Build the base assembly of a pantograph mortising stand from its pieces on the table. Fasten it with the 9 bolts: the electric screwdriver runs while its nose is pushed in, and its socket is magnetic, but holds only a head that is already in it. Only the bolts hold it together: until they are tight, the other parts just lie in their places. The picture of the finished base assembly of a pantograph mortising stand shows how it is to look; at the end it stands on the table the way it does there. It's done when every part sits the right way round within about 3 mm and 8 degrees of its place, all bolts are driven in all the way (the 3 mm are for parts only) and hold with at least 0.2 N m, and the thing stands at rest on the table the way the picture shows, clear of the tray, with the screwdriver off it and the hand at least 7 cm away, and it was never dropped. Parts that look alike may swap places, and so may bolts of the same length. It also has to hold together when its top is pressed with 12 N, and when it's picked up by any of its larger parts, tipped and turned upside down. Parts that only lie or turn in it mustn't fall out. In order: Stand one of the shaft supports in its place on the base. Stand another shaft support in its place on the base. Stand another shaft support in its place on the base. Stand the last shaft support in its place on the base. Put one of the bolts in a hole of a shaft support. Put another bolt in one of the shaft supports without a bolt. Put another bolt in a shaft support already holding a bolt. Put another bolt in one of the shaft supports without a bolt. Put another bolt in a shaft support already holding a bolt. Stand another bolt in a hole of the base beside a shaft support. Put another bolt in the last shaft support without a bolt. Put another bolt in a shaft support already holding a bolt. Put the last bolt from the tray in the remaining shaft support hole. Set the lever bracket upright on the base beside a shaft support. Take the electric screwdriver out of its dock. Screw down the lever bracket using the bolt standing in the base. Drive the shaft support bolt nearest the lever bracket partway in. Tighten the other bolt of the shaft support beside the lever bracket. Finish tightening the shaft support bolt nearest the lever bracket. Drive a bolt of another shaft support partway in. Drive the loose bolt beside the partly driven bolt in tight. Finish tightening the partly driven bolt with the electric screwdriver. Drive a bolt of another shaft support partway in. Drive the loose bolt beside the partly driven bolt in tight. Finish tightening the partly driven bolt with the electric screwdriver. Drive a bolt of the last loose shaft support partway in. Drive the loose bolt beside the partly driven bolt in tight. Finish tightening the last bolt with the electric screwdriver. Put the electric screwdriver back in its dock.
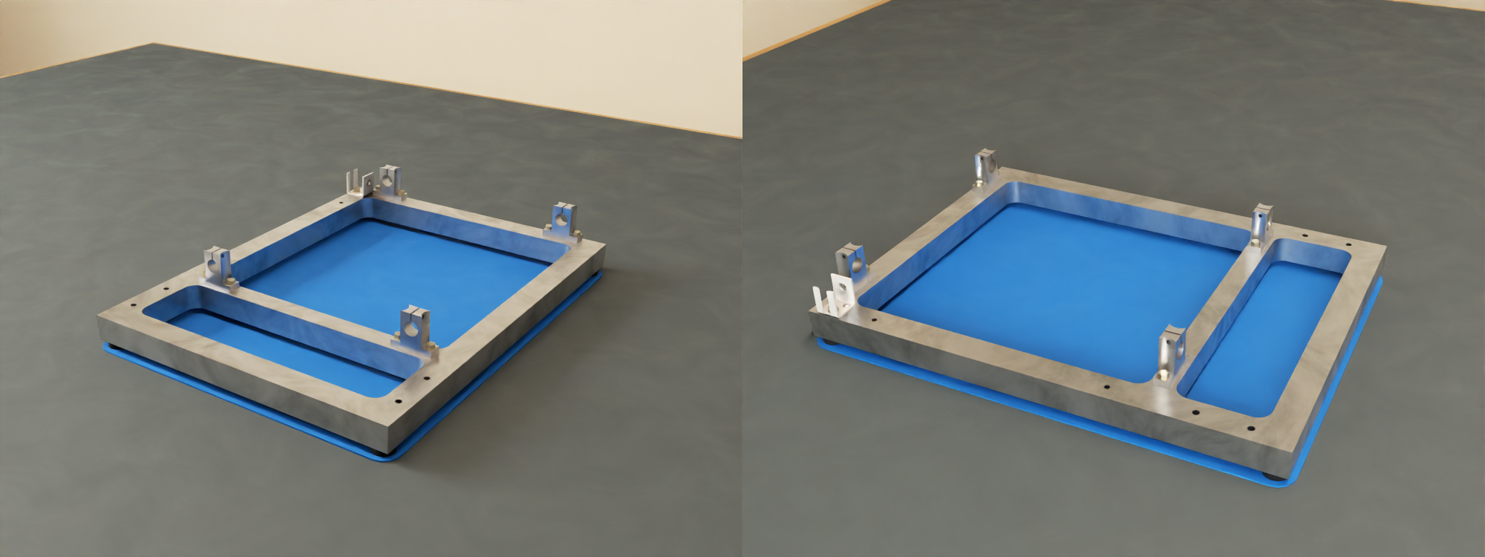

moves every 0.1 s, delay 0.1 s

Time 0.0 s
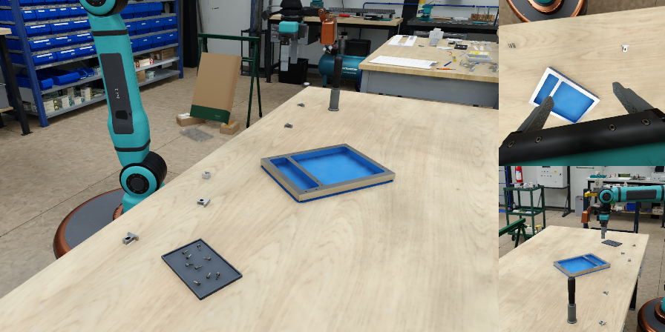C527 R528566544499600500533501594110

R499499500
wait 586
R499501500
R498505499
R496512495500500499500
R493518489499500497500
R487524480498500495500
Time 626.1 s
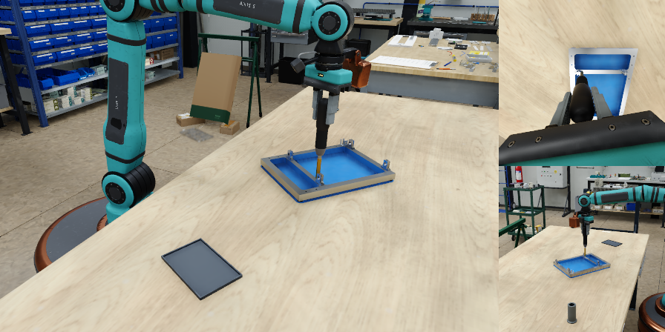C527 R544585475499600499441500581035

hold
R500502500
R500502501
hold
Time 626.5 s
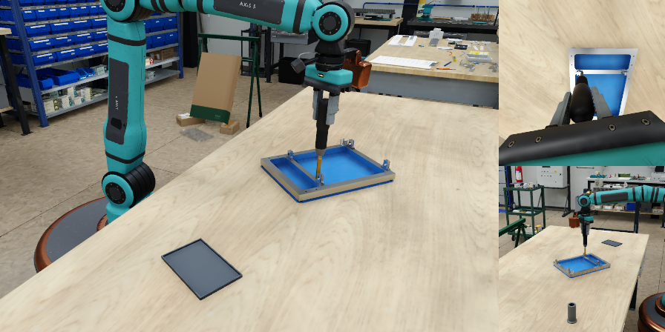C527 R544585475499600499441500581035

R499501502
R498501501
R498501500
hold
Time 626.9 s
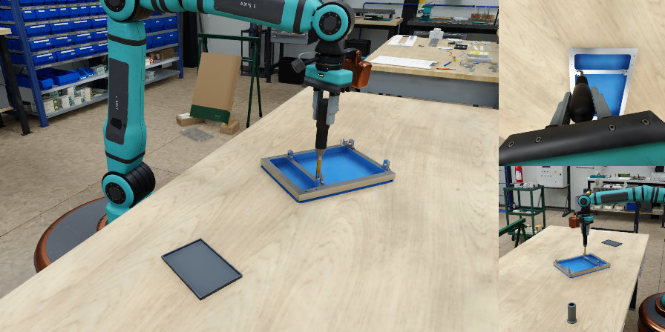C527 R544585475499600499441500581035

hold
R500501500
hold
hold
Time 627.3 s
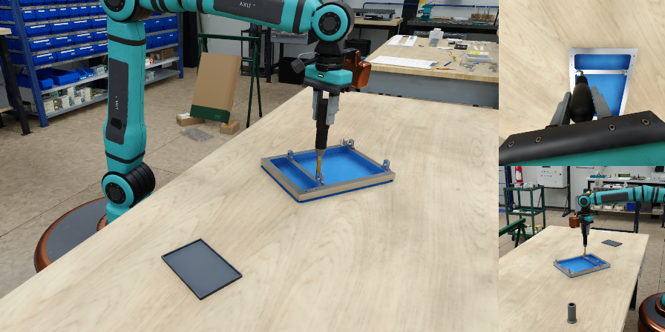C527 R544586475499600499441500581035

hold
hold
hold
hold
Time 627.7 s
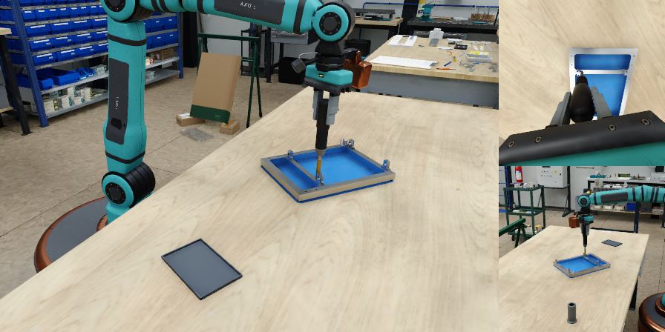C527 R544586475499600499441500581035

hold
R499502500
R499503500
hold
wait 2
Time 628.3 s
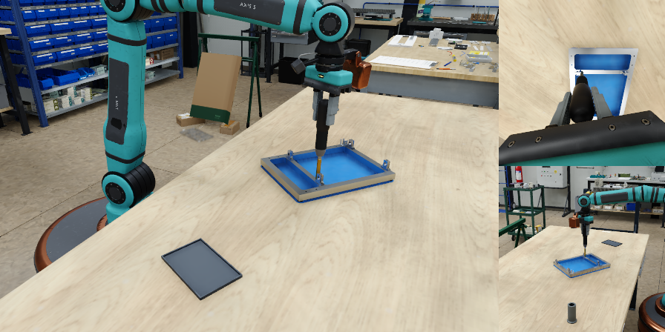C527 R544586475499600499441500581035

hold
R499502500
R499503500
hold
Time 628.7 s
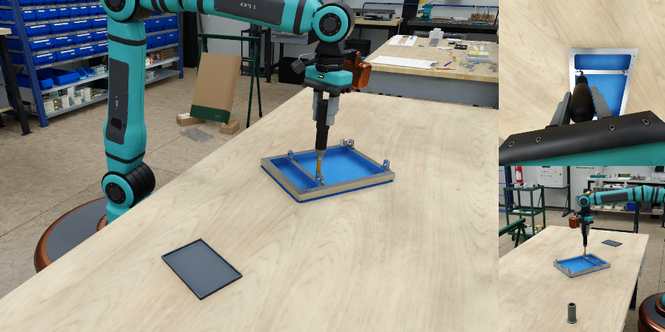C527 R544586475499600499441500581035

hold
hold
hold
hold
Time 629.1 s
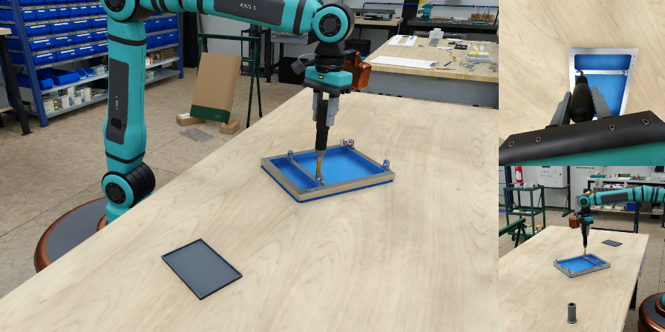C527 R544586475499600499441500581035

hold
R499503500
hold
hold
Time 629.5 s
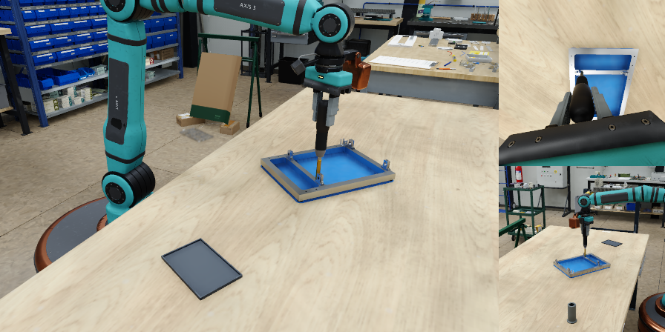C527 R544586475499600499441500581035

hold
hold
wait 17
R499499501
R499495500
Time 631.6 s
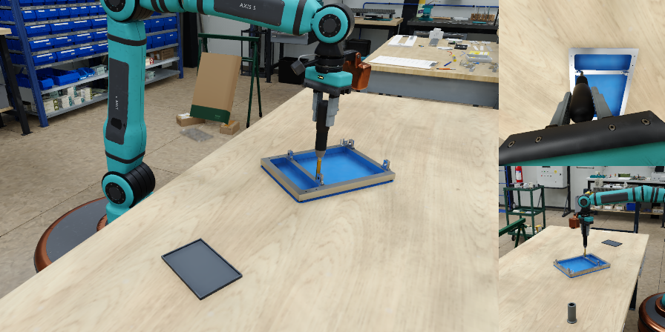C527 R544587475499600499441500581035

R499487500
R499478500
R500464500
R500451500
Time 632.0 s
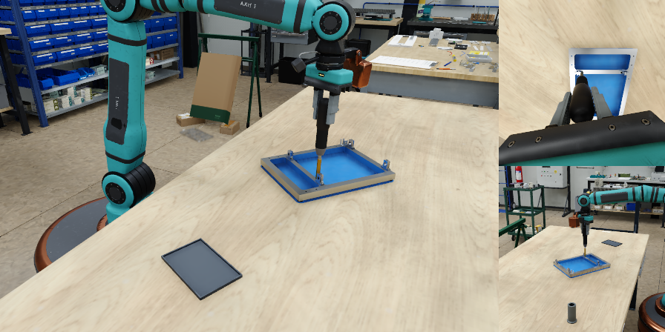C527 R544583475498600499441500581035

R501442499
R501436498
R501433496
R502433493
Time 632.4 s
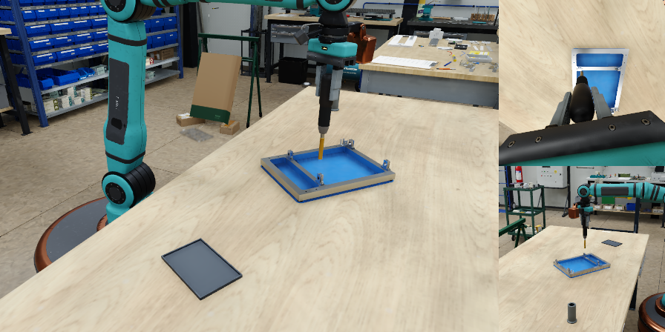C527 R544567474499600499441500581035

R503457490
R505495488
R505530489
R504550492
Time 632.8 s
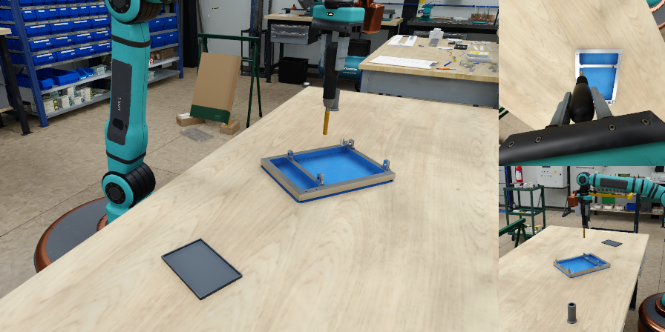C527 R546554471499600499441500581035

R502551496
R500544498
R499532499
R499522500
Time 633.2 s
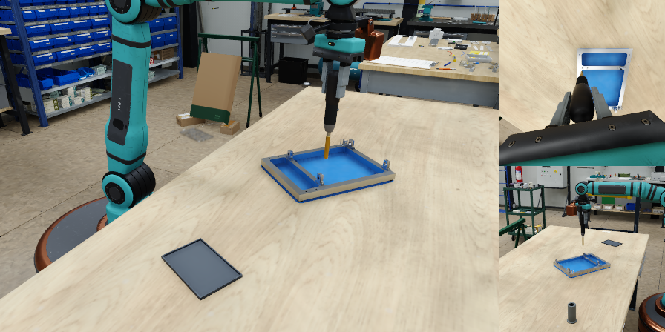C527 R547570469498600499441500581035

R499512501
hold
hold
hold
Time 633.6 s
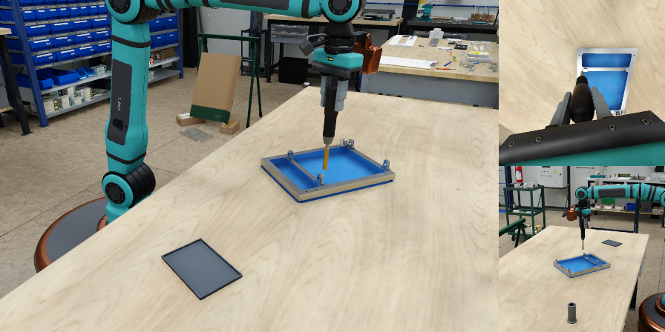C527 R547575469499600499441500581035

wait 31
R499498500
R498500500
R498502500
R497504500
R498505500
R498505500
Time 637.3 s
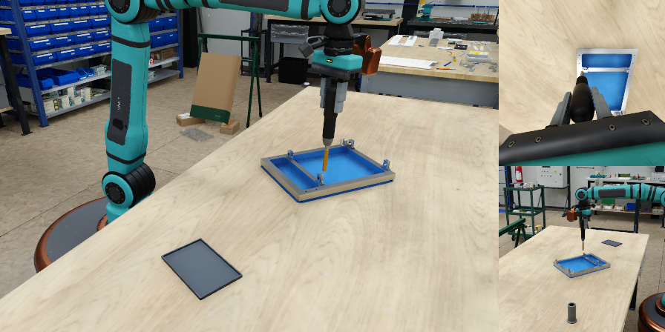C527 R547576469499600499441500581035

R499505500
R499505501
R499505501
R499505501
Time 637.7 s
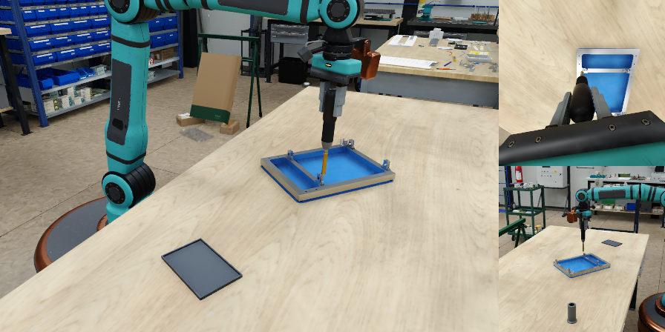C527 R546579469499600499441500581035

R499505501
R499505502
R499505502
R499505501
